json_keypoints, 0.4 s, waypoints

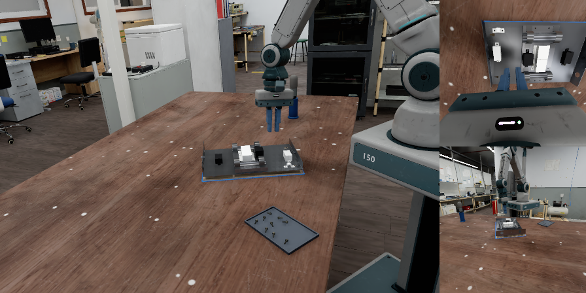R 220 -380 114, 10 6 -99, 90 -44 7, 12. Base. Camera 864 394 497, -45 -80 -40, -85 52 -7
{"arm": {"points": [208.0, -387.2, 232.9, 205.5, -373.3, 112.6, 234.6, -387.4, 114.7]}, "base": [0.0, 0.0, 0.000]}

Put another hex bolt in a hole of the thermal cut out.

{"arm": {"points": [306.2, -355.2, 317.5, 286.1, -390.6, 203.4, 317.1, -399.4, 205.3]}, "base": [-0.1, 0.0, 0.000]}
